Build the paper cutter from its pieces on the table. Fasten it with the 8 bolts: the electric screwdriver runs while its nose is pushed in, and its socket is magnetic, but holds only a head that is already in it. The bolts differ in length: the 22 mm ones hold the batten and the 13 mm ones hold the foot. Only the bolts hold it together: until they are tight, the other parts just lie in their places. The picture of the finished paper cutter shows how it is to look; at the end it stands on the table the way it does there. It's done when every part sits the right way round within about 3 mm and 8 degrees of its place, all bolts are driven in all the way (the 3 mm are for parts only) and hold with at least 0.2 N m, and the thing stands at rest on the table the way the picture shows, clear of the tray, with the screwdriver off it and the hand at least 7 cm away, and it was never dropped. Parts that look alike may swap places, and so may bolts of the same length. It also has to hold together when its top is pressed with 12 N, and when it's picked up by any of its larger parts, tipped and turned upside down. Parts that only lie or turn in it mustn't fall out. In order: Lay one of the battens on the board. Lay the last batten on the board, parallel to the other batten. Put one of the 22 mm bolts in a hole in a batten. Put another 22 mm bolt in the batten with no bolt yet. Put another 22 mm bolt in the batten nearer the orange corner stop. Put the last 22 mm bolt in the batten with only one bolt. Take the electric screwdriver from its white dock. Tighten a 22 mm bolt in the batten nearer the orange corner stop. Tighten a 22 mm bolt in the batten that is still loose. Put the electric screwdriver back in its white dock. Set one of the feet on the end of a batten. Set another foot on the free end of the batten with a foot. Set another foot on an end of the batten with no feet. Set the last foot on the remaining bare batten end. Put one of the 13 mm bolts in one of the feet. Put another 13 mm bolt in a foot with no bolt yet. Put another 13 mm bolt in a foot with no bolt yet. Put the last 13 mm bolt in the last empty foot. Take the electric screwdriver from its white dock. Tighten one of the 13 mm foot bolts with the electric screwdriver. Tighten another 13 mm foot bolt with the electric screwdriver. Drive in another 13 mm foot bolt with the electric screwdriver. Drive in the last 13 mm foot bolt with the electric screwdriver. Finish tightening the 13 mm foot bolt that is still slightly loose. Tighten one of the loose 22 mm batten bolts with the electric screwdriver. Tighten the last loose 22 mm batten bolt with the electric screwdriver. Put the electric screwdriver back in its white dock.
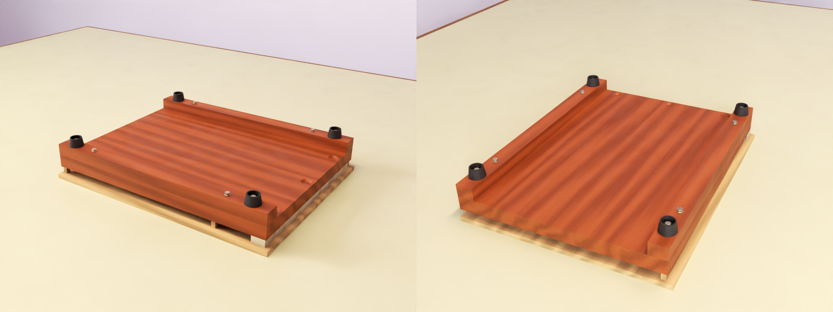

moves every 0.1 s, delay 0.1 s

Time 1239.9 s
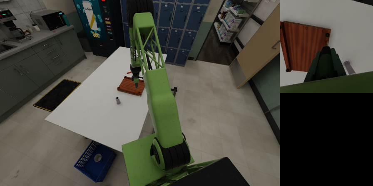C550 R492704447500600500510500401027e501531411 E481550

hold
hold
R500502500
R499500500
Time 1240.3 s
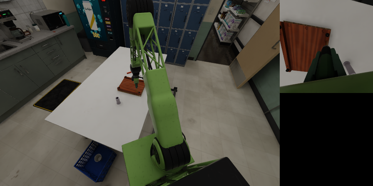C550 R492704447500600500510500401027e501531411 E481550

R499497500
R499494501
R500489501
R499482501
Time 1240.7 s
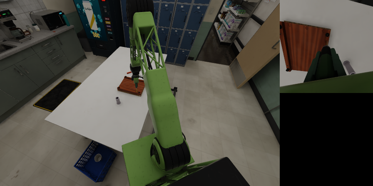C550 R492701447500600499510499401027e501529409 E481550

R499480500
R500481501
R500485500
R500493500
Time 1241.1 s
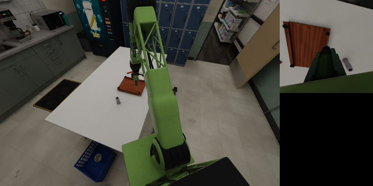C550 R491694447500600500510500401027e502523405 E481550

hold
hold
hold
R500499500
hold
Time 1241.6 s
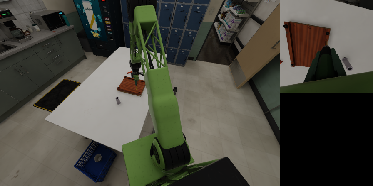C550 R491693447500600500510500401027e502523405 E481550

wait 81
R500498501
R502496507500501500500
R505494515501503500500
R510493527501504500500
R513491537501505501500
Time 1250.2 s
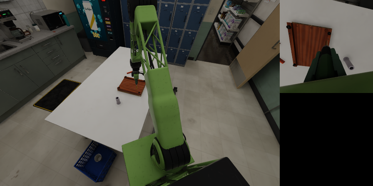C550 R494691454500600501507501400027e505523406 E481550

R515490544501506501500
R516490545501506500500
R517495547500506500500
R517502548500506500500
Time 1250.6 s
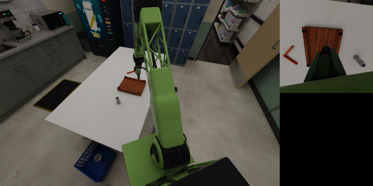C550 R500688472500600501499501400027e512528411 E481550

R518507548500506500500
R517509545500505500500
R514511538500504499500
R509513529500504499500
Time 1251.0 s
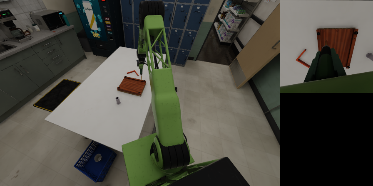C550 R508691492500600500490500400027e518540420 E481550

R505514515
R504512505
R502507500
R500502500
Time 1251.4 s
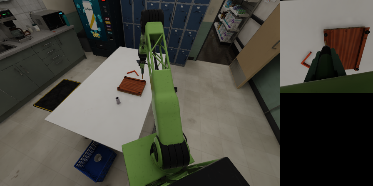C550 R510697498500600500487500401027e519546424 E481550

R499500500
hold
hold
hold
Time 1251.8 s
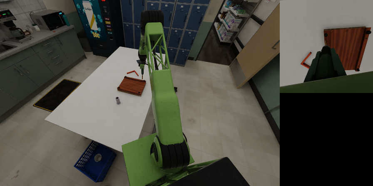C550 R510697498500600500487500401027e519546424 E481550

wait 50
R500501500
R499503500
R498505501
R497505501
R497506500
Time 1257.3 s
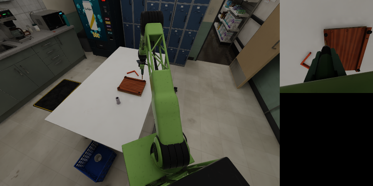C550 R509699498500600500487500401027e518547425 E481550

R499505499
R500504499
hold
R500501500
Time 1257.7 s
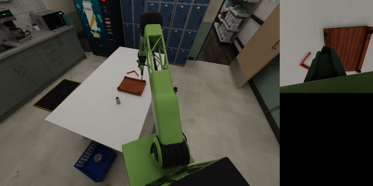C550 R509701498500600500487500401027e518549425 E481550

hold
hold
R500502500
hold
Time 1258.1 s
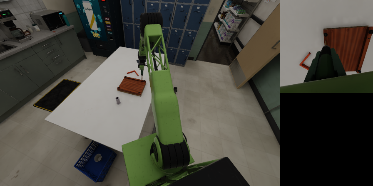C550 R509701498500600500487500401027e518549425 E481550

hold
hold
hold
hold
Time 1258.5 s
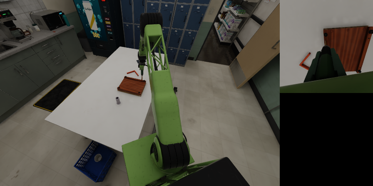C550 R509701498500600500487500401027e518549426 E481550

hold
R500503500
R500504500
R500505500
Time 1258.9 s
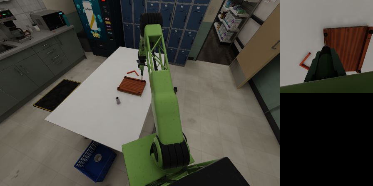C550 R509702498500600500487500401027e518549426 E481550

R500506500
R501507501
R501506500
hold
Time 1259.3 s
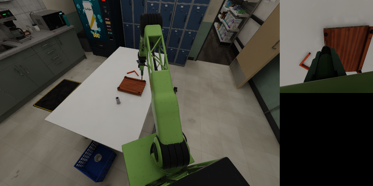C550 R509702499500600500487500401027e518550426 E481550

R500505499
R500504499
hold
hold
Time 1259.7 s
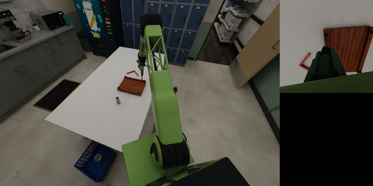C550 R509703498500600500487500401027e518550426 E481550

R499504500
hold
hold
R500504500
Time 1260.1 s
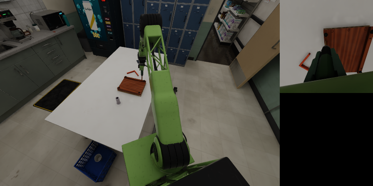C550 R509703499501600500487500401027e517550426 E481550

hold
R500504500
R500504500
hold
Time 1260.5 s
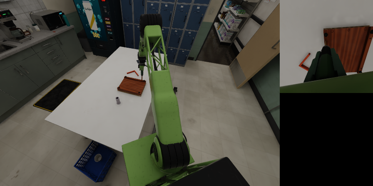C550 R509703499501600500487500401027e517550426 E481550

hold
hold
hold
R500504500
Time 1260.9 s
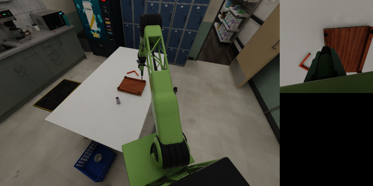C550 R509703499500600500487500401027e517550426 E481550

hold
R500505500
hold
hold
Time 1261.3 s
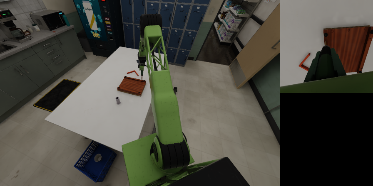C550 R509703499500600500487500401027e517551427 E481550

hold
hold
R500504499
hold
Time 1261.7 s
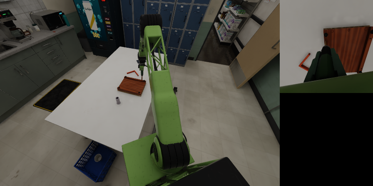C550 R509704499500600500487500401027e517551426 E481550

hold
R500504500
hold
hold
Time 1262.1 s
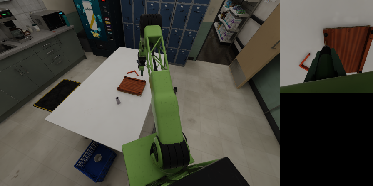C550 R509704499500600500487500401027e517551427 E481550

R500505499
hold
hold
hold
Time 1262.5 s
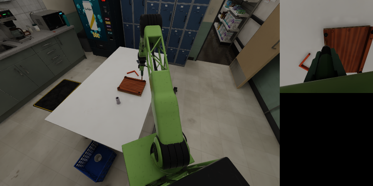C550 R509704498500600500487500401027e517551427 E481550

R501504500
R500504500
hold
R500505500
